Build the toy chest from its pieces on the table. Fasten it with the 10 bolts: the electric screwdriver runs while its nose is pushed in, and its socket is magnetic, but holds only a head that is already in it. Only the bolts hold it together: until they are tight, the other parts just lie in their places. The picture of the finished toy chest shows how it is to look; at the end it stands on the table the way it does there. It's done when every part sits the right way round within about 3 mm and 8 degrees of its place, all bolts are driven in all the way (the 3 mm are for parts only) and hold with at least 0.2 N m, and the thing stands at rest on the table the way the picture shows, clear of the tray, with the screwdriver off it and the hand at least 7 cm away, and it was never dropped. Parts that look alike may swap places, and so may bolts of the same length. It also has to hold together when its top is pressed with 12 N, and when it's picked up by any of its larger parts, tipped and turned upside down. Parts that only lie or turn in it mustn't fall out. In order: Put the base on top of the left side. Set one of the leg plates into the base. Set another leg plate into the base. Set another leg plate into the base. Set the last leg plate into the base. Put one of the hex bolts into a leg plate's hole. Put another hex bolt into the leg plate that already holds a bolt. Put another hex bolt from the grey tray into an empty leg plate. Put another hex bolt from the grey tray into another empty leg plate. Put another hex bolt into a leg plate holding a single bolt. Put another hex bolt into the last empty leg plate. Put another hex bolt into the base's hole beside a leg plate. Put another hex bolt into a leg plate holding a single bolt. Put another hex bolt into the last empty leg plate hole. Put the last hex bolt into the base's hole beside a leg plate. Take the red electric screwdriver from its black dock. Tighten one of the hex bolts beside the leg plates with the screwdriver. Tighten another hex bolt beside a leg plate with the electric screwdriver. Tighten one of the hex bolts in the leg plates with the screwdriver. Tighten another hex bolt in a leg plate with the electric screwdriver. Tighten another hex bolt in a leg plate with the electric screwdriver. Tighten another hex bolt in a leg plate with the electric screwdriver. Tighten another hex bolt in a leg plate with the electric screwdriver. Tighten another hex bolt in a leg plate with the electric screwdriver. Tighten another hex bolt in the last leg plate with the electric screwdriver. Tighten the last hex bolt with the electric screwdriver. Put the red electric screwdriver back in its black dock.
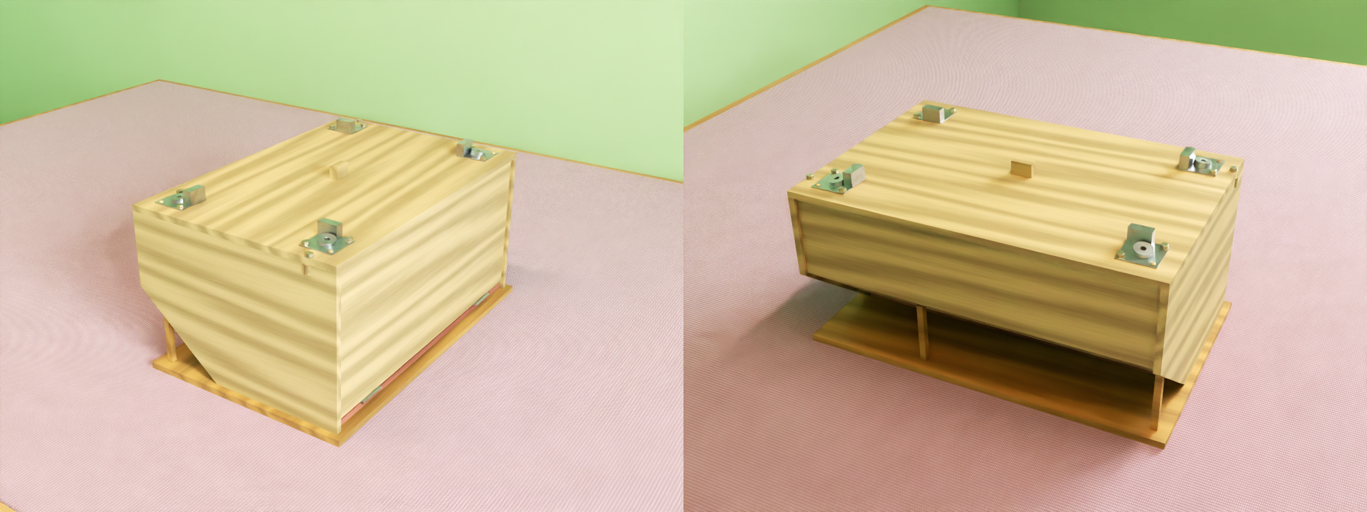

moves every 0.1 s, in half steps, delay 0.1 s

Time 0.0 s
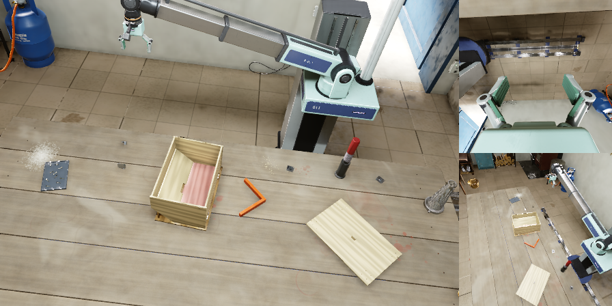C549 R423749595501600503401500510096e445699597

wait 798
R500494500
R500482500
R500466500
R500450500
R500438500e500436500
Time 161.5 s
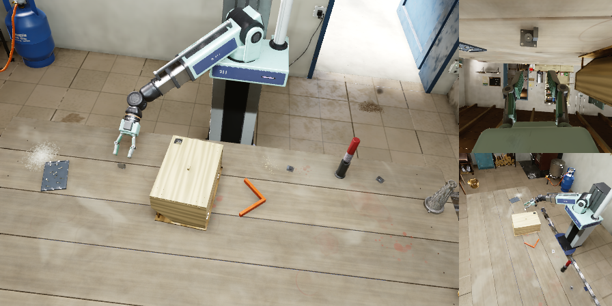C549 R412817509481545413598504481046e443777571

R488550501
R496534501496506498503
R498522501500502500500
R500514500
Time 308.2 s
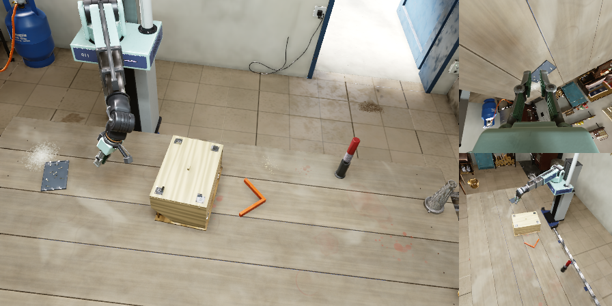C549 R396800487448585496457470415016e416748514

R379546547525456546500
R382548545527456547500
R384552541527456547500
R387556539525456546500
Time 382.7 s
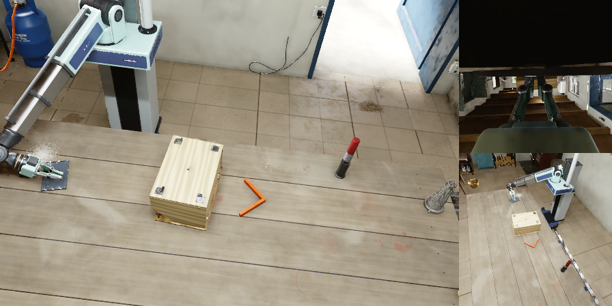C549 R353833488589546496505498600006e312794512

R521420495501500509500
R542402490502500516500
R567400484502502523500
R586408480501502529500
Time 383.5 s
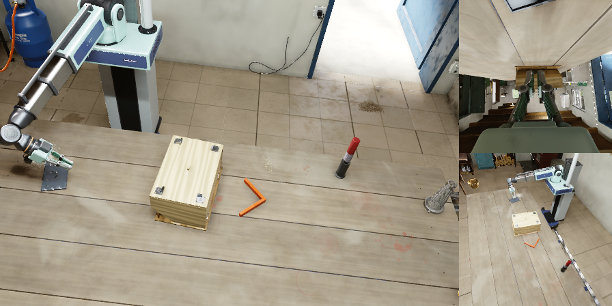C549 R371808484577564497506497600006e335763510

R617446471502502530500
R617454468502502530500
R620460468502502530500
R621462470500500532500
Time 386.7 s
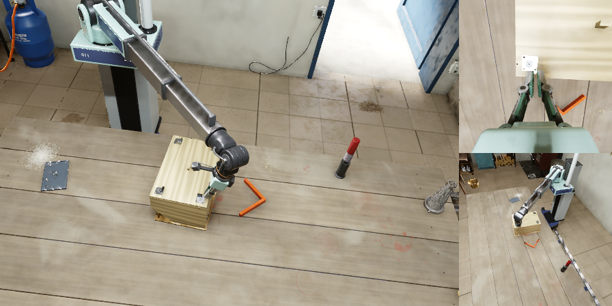C549 R503793448470595504510499599006e507737467

hold
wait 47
R498504501
R497506500
R497508500
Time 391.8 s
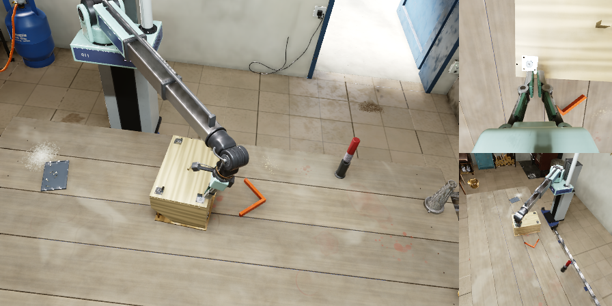C549 R503794448470595504510499599006e507738468

hold
R500504500
R500504500
hold
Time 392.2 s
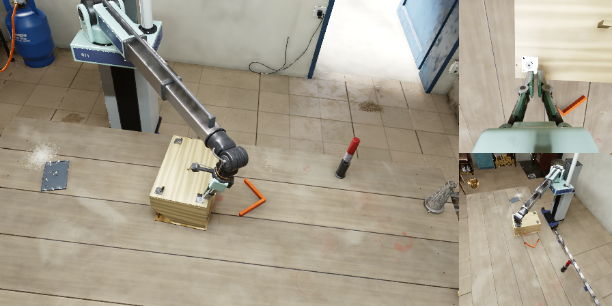C549 R503794448470595504510499599006e507738467

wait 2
R501500502
R501502502
R498502501
R498504501
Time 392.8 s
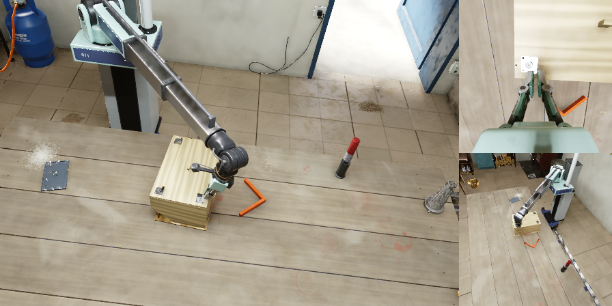C549 R503795448470595504510499599006e507739468

R498508501
hold
hold
hold
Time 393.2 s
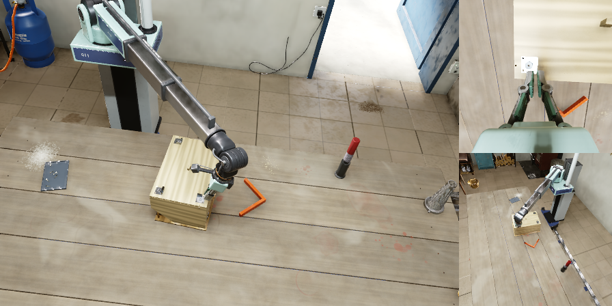C549 R503796448470595504510499599006e507739468

hold
hold
hold
hold
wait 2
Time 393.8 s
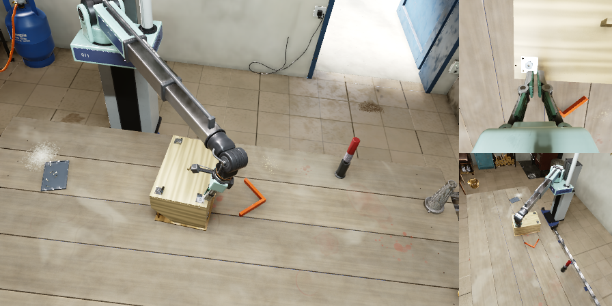C549 R503796448470595504510499599006e507740468

hold
hold
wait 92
R500500500500500500514
R500500500500500500511
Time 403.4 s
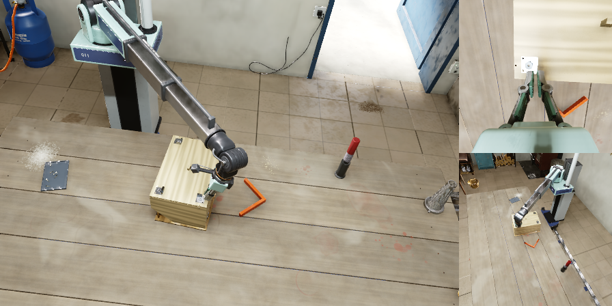C549 R503796448470595504510499599006e507740468

hold
hold
R500496500
R496478501
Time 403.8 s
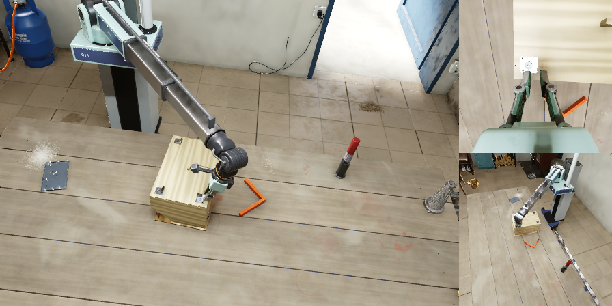C549 R503796449470595504510499599017e507740468

R483462504
R450456509497502495500
R414464517493504487497
R384476524492506479500
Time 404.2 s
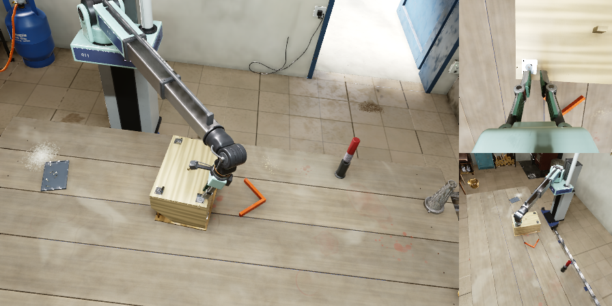C549 R499790449471596503511500599017e499734470

R373486529490508473496
R369496530489508471506
R367502531488510469508
R367504531488508469500
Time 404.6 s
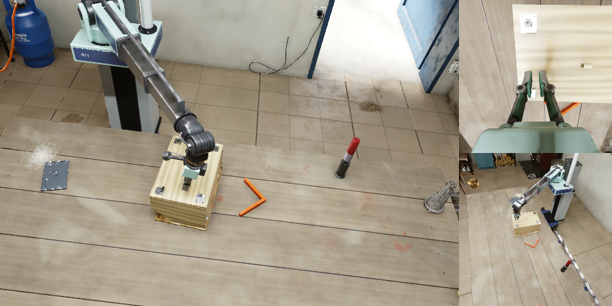C549 R480788453484599499515503599013e478731477

R366504529488508469500
R367506527489508471500
R368508525487510472500
R369508527486510470500
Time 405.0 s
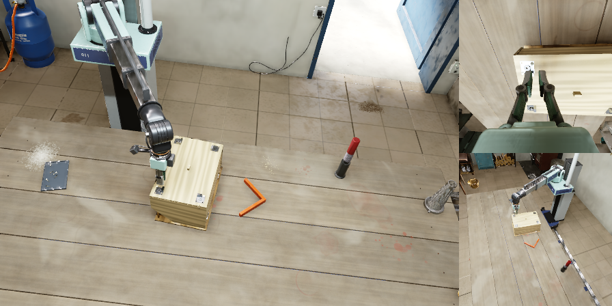C549 R458789459502600492520507598012e448731487

R371508529488510469500
R369510530488508469500
R369512530488508469500
R367514531486508470500
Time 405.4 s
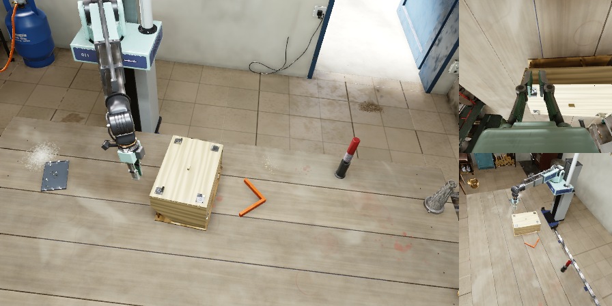C549 R433790464521596484528510595012e413734500

R367514531489510471500
R369516530489510471500
R371518529489510471500
R371522529486508470500
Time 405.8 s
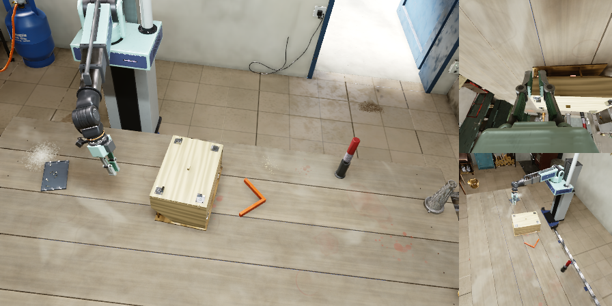C549 R411793469536590476535511593012e386739511

R371526529486508470500
R372528527486510470500
R372530527489510471500
R374532526489510471500
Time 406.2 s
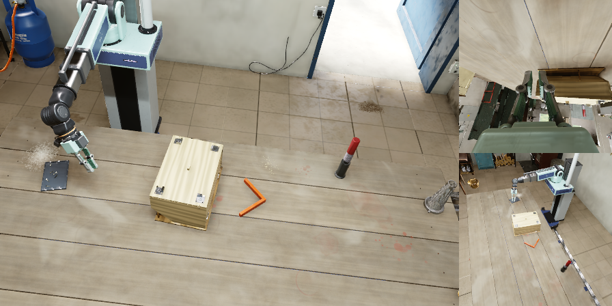C549 R389797474550580466542512590012e362748521

R375536528489508471500
R376538530489508471500
R376542532489508471500
R377552531489510471500
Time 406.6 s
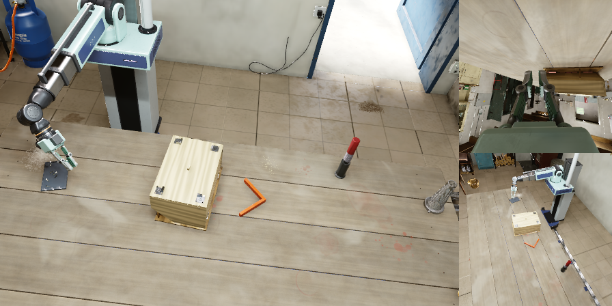C549 R368803480561568459548510587012e339759529

R382564531489510471500
R389576527487510472500
R401582524489508474500
R424584517492506479500
